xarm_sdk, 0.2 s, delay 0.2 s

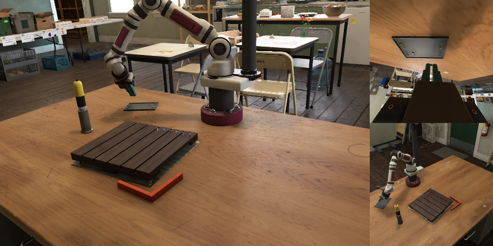R 86 -427 71, -57 -28 -78, 43 -90 1, 6. Camera 1049 673 506, -71 -59 -38, -62 78 -7
arm.set_servo_cartesian([85.6, -426.6, 71.5, 179.3, 39.2, 24.9])
arm.set_gripper_position(65)

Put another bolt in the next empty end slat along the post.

arm.set_servo_cartesian([127.2, -396.6, 157.9, 180.0, 28.3, 10.5])
arm.set_gripper_position(0)
